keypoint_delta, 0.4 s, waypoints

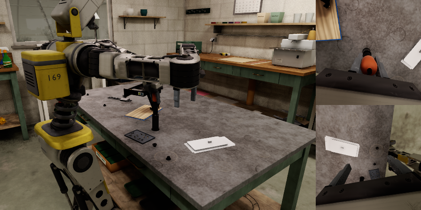R 118 302 943, 0 100 0, -68 0 -73, 107. L -10 396 1251, 19 97 18, 69 0 -72, 34. Base. Camera 1336, 0 32 95, 100 0 0

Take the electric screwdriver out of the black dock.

R478519518496499472503499530 L502481500490500508506500492 B500500500
